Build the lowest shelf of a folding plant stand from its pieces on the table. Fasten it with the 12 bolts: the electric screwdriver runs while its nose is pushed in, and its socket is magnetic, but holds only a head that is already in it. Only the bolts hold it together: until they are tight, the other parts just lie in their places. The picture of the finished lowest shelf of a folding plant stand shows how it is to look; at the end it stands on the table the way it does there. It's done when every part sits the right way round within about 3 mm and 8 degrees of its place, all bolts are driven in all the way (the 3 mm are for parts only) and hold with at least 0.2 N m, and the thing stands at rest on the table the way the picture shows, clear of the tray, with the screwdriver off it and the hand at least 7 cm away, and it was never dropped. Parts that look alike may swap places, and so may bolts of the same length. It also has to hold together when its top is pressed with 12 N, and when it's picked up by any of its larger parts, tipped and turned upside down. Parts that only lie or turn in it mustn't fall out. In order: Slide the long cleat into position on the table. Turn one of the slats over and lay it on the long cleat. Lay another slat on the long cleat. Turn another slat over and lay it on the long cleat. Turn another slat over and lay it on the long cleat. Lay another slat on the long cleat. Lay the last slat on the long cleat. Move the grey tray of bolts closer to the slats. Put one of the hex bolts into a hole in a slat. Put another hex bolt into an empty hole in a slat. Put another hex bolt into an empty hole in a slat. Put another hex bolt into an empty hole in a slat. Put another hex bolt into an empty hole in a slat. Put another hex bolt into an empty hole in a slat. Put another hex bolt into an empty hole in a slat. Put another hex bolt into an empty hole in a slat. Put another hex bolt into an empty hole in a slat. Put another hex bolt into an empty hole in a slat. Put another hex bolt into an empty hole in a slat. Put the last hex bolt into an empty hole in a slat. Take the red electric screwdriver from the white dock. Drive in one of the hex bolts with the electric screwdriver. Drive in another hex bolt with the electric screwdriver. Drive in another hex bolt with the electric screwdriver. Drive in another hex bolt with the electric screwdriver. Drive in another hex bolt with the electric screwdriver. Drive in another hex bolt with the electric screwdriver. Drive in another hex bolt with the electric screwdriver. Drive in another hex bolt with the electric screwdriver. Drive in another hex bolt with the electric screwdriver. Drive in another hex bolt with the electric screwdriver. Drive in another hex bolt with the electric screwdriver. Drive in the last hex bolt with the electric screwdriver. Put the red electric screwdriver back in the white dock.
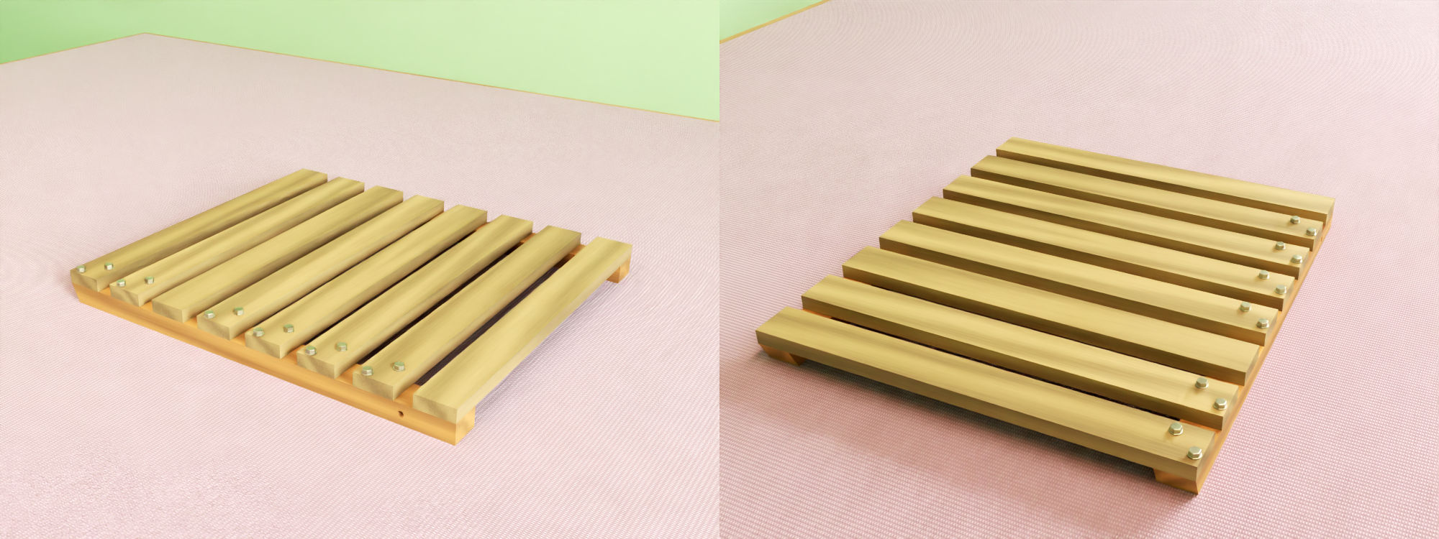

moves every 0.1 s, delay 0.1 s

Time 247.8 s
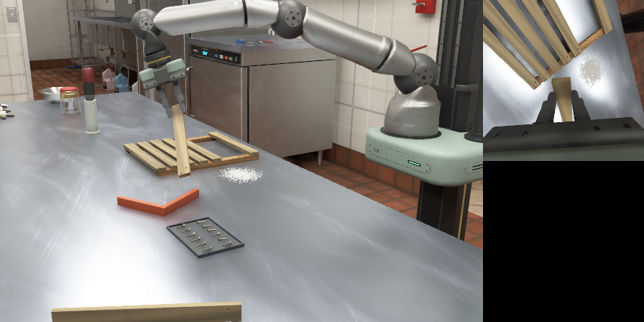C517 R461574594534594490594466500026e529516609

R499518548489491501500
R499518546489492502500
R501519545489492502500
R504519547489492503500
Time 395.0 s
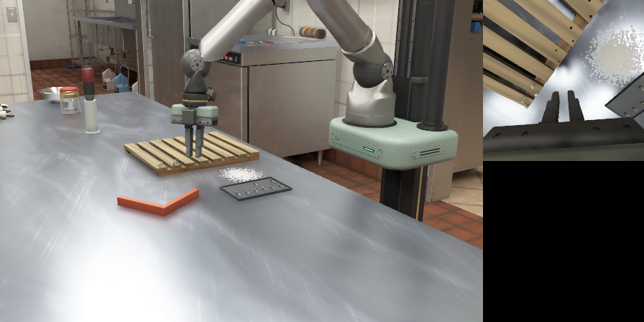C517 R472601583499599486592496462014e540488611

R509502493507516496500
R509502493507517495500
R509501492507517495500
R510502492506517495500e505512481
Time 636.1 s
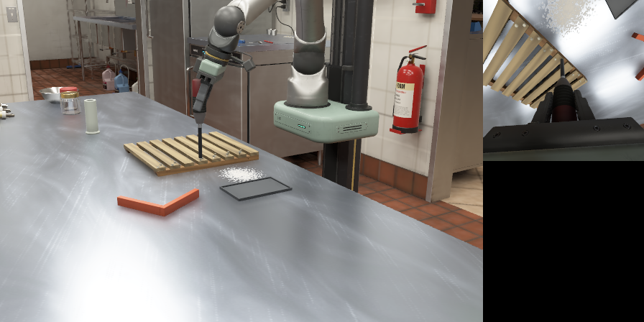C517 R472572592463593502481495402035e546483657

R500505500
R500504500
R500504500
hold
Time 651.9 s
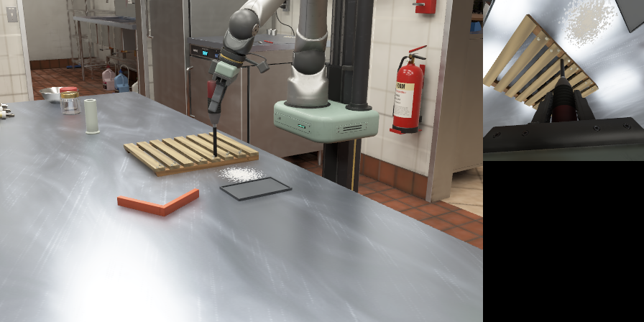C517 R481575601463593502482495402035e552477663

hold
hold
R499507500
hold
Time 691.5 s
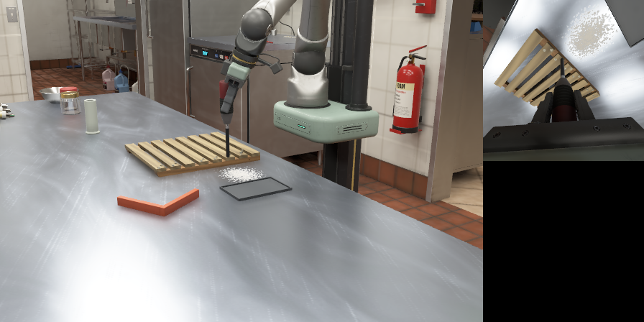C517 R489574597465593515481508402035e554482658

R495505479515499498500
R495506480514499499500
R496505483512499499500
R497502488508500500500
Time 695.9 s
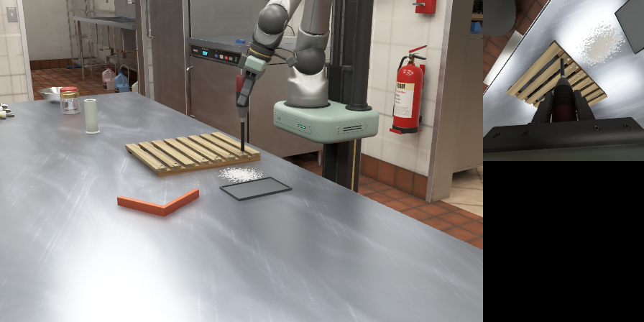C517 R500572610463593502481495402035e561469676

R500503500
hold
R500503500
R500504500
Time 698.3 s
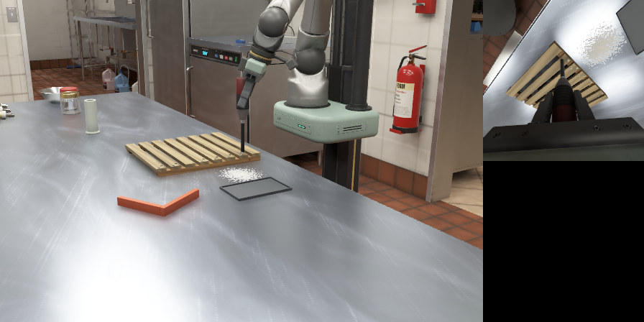C517 R500574610463593502481495402035e561470675

hold
hold
hold
hold
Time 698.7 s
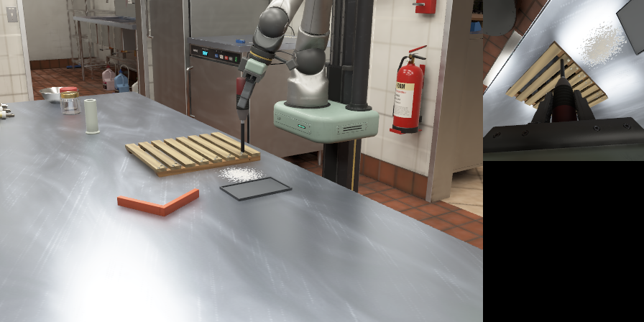C517 R500574610463593502481495402035e561470675

R499505500
hold
hold
hold
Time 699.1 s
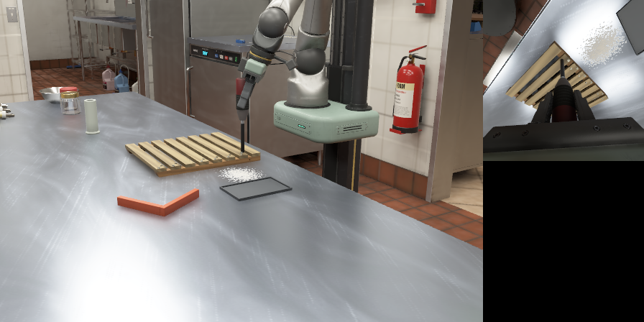C517 R500574610463593502481495402035e561470675

hold
hold
hold
R500504500
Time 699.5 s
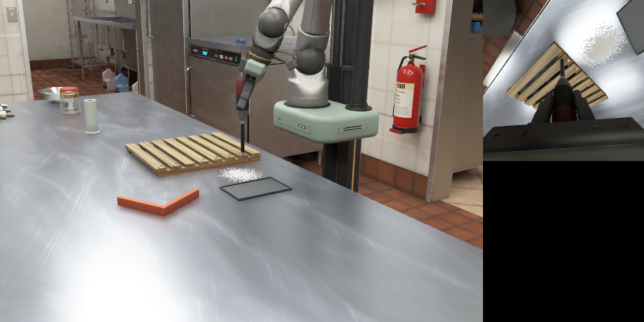C517 R500574610463593502481495402035e561470675

hold
hold
R500504500
R500505500
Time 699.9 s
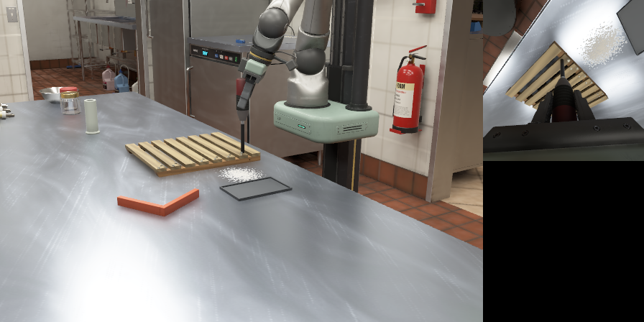C517 R500574610463593502481495402035e561470675

hold
hold
hold
hold
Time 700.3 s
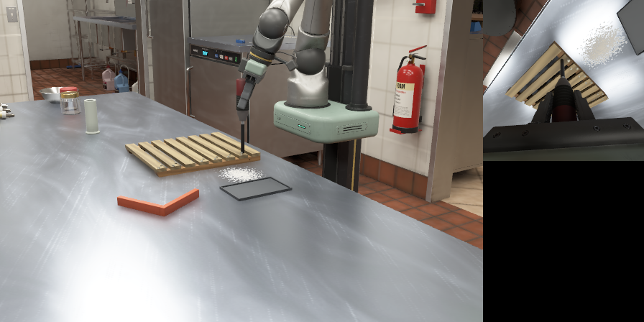C517 R500574610463593502481495402035e561470674

R499505499
hold
R500505500
hold
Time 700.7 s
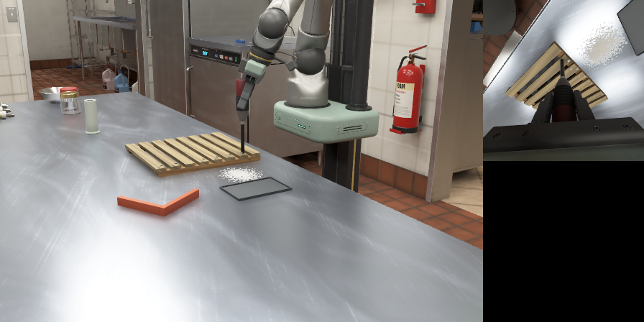C517 R500575610463593503482496402035e561470674

hold
hold
R500506500
hold
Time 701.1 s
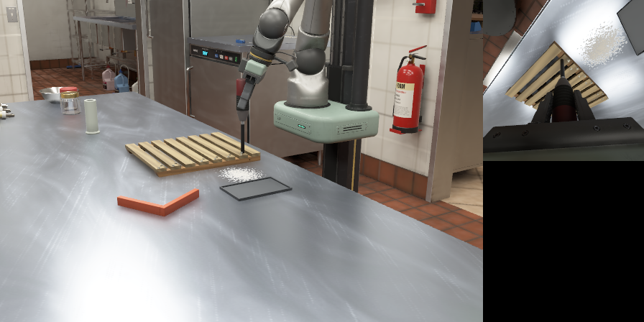C517 R500575610463593503481495402035e561470674

R499506500
hold
hold
hold
hold
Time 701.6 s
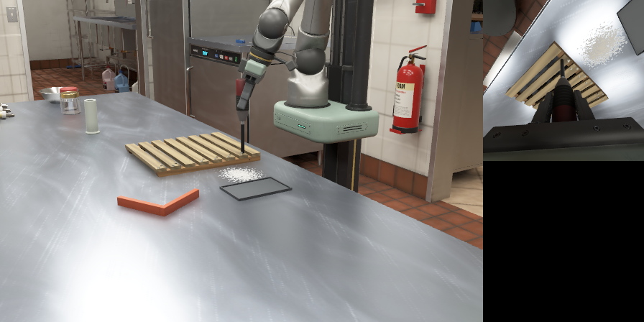C517 R500575610463593503481495402035e561470674

hold
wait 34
R500505500
R500502500
R499499499501500500500
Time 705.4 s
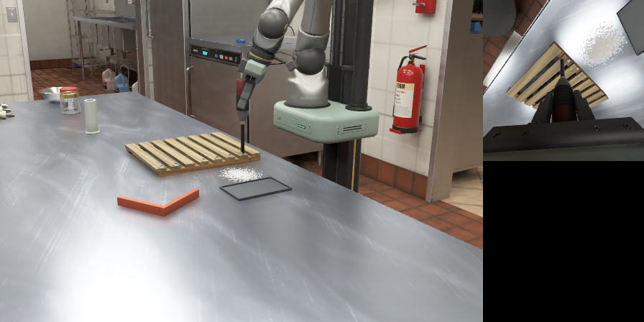C517 R500575610463593503481495402035e561470674

R499498495503500499500
R498499490507500499500
R497500484512500498500
R495502479516500498500
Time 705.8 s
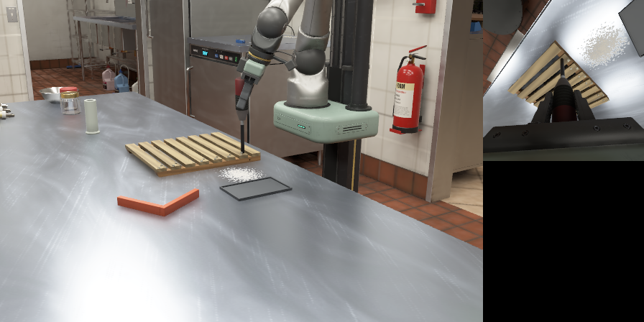C517 R500574607465593511481505402035e561473671

R495503477517500498500
R496505478516500498500
R496506481515499499500
R497505484513499499500
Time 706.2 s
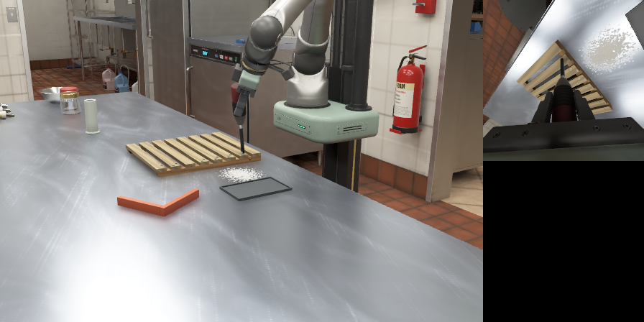C517 R498577598470588536481531407035e557487653

R497502489508499500500
R498497496503499500500
R500489502498500501500
R502484507493500502500
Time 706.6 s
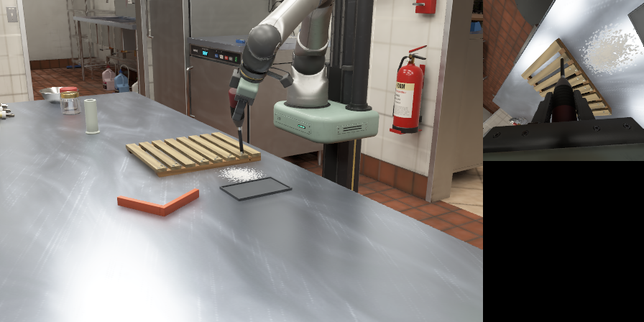C517 R497577595470585544483541410035e554497644

R503483511487500502500
R503486514483500503500
R504490516481500503500
R504493516481500503500
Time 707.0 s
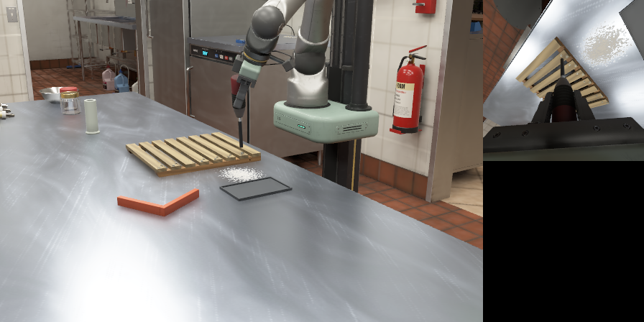C517 R498571599467590529482524405035e558484656

R503496516482500503500
R503498514485500502500
R502499508492500501500
hold
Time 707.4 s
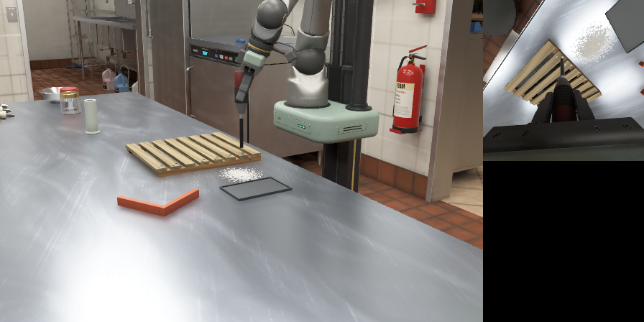C517 R499568605464593502481495402035e560471673

hold
R500499500
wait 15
R500500500
R500502499
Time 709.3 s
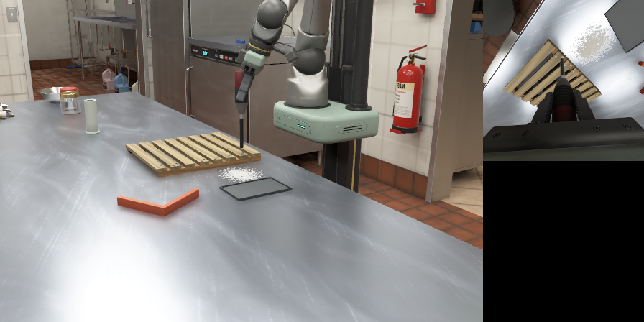C517 R499568605463593502481495402035e560470675

R500505499
R500505500
R500504500
R500503500
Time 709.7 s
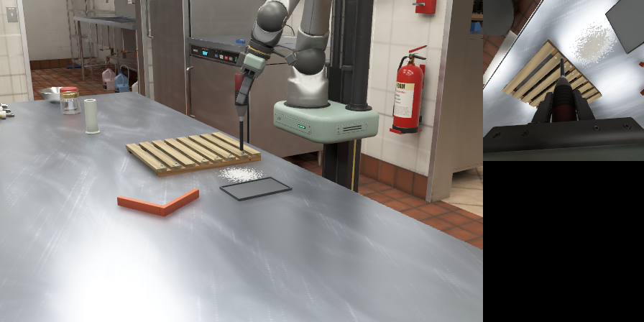C517 R499570605463593502481495402035e560471673

R500503500
R500502500
R500502499
R500503499
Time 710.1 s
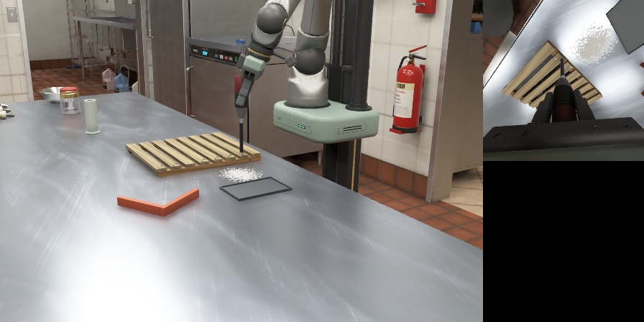C517 R499571605463593502481495402035e560471673

hold
R500503500
R500504500
R500504500
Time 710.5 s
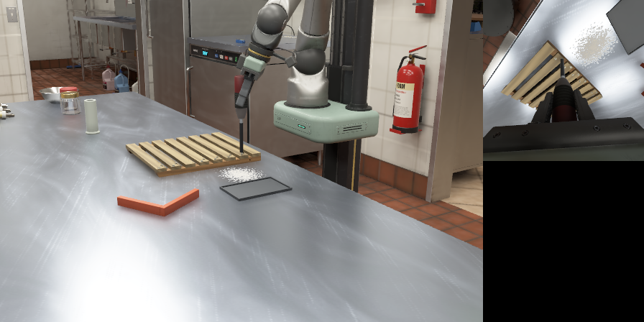C517 R499572605464593502481495402035e560471672

R500504500
R500504500
R500504500
R500504500
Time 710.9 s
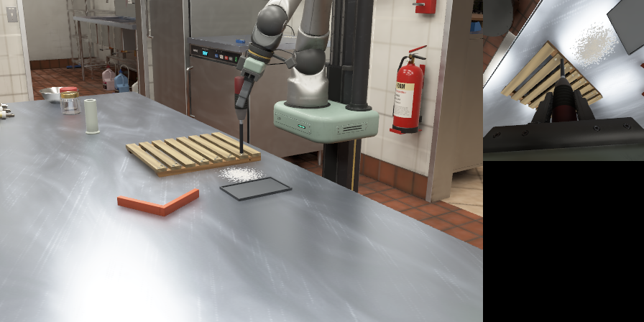C517 R499572605463593502481495402035e560471672

R501504500
hold
hold
R500503500
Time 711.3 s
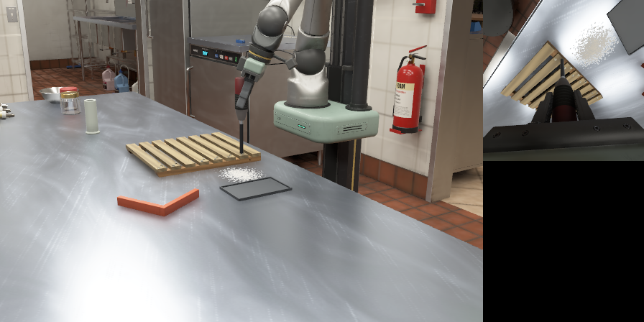C517 R499573605463593502481495402035e561472672

hold
R500503500
hold
hold
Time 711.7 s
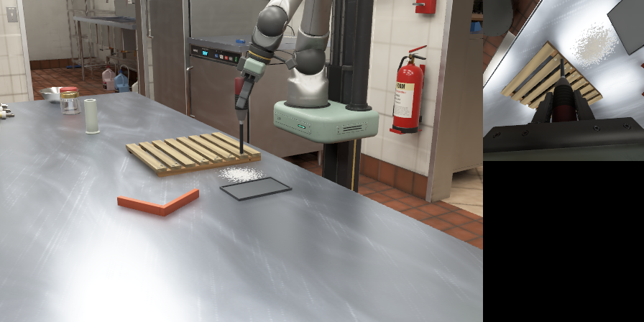C517 R499573605463593502481495402035e560472672

hold
hold
R500503500
R500504500
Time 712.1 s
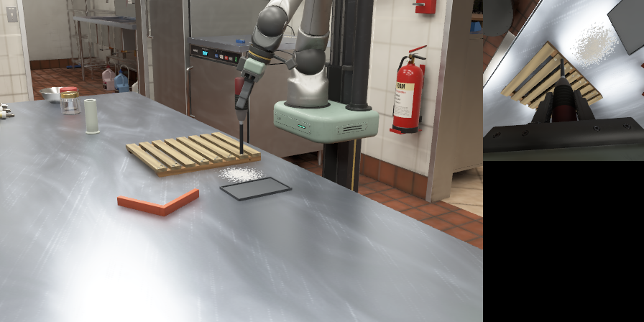C517 R499573605463593502481495402035e560472672

R499505500
hold
hold
hold
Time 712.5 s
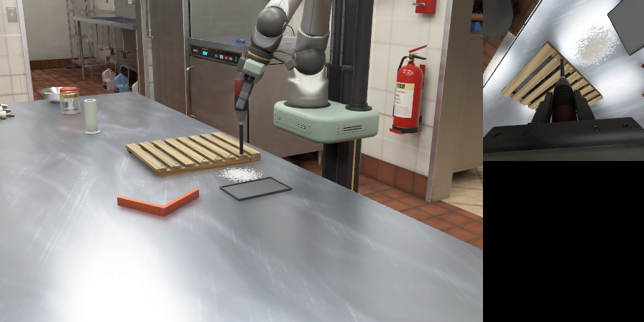C517 R499573605464593502482495402035e560472672

hold
R500503501
hold
hold
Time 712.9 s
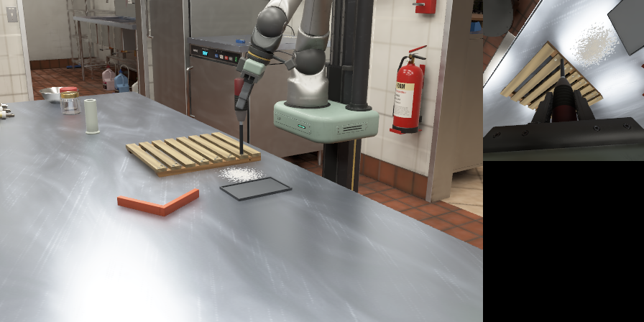C517 R499573605464593502481495402035e560472672

R500504500
hold
hold
hold
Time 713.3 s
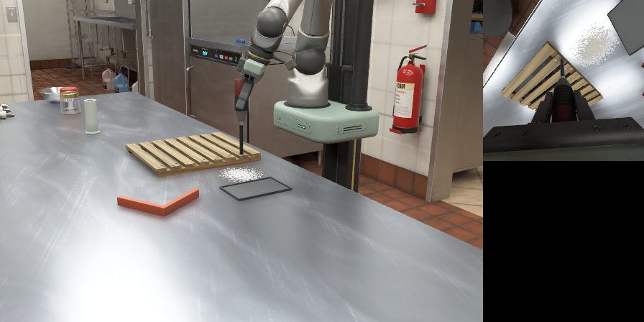C517 R499574605463593502481495402035e560472672

R500504500
hold
hold
hold
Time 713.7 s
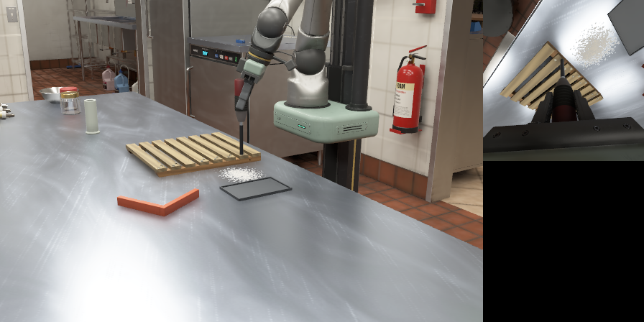C517 R499574605463593502481495402035e560472672

R500504500
hold
hold
R500504500
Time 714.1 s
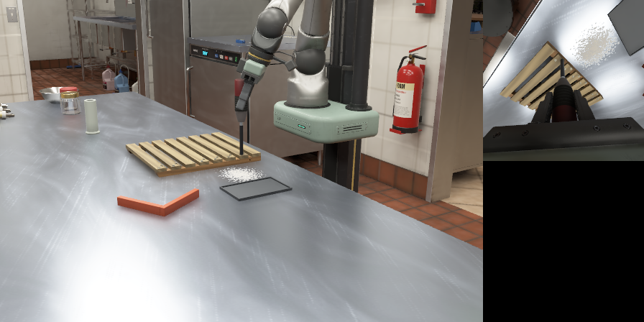C517 R499574605463593502481495402035e560472671

hold
hold
R500504500
hold
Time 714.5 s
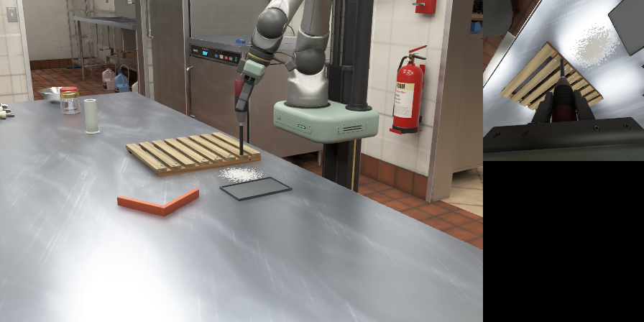C517 R499574605463593502481495402035e560472671

R500505501
hold
hold
hold
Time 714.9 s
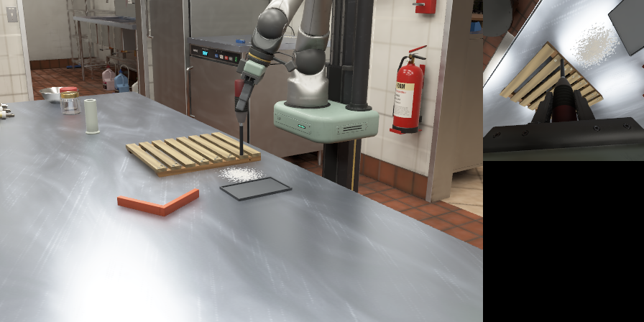C517 R499574605463593502482494402035e560472671

hold
hold
hold
hold
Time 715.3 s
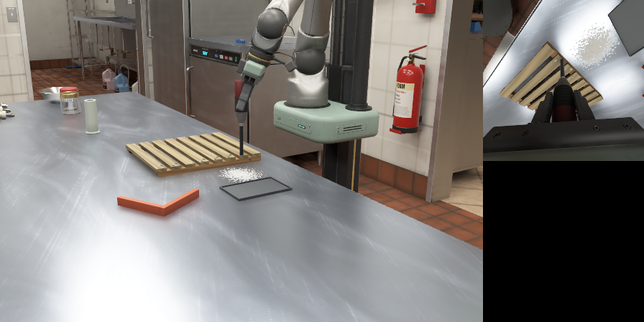C517 R499574605463593502482494402035e560472671

R500505500
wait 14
R500504500
R500502500
R500499499501500500500
R499498496503500500500
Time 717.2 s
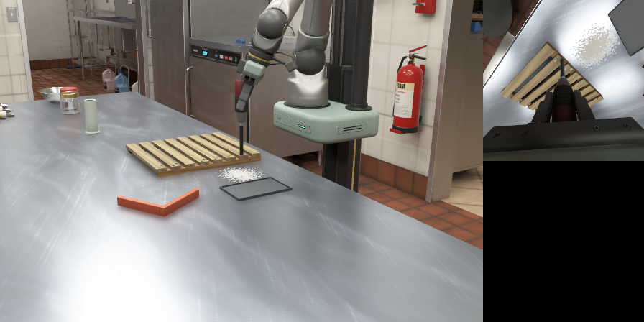C517 R499574605463593502481495402035e560472671

R498499492507500499500
R497500485512500498500
R496501479515500498500
R495503476516500498500
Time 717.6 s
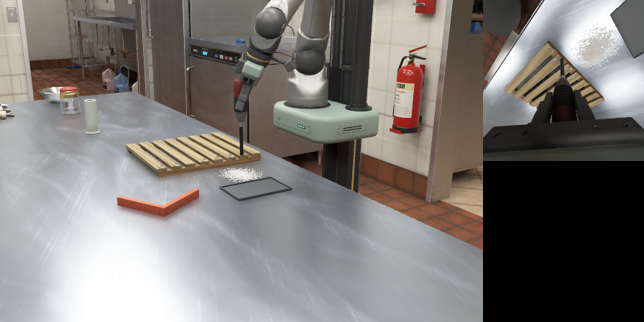C517 R499574602466593513481507402035e559477664

R495505477516500498500
R495506480516499498500
R496506483514499499500
R497503488509499500500
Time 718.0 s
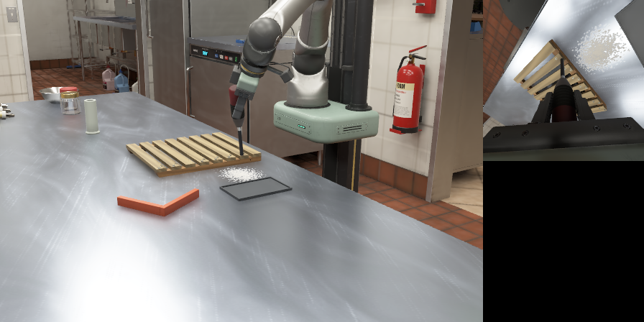C517 R497577592471588538482533408035e554494646

R498498495504499501500
R499490502498500501500
R500484506495500501500
R497483508496500501500
